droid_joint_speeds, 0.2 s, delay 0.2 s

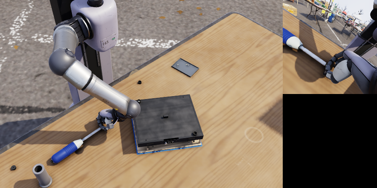R joints 118 35 32 96 -56 -92 -136, 390 -258 769, 0 -37 -93, -100 -1 1, 0, tips 16 33 91, 17 43 91, 6 37 56, -8 35 50. Torso joints 645. Base. Camera 991 -593 1788, -47 44 -77, 67 75 1

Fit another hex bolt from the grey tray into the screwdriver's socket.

[0.03, -0.05, -0.06, 0.01, 0.05, 0.04, -0.03, 1.00, 0.000, 0.000, 0.000, 0.000, 0.000, 0.000, 0.000, 0.000, 0.000, 0.000, 0.000, 0.000, 0.000, 0.000, 0.000, 0.00]
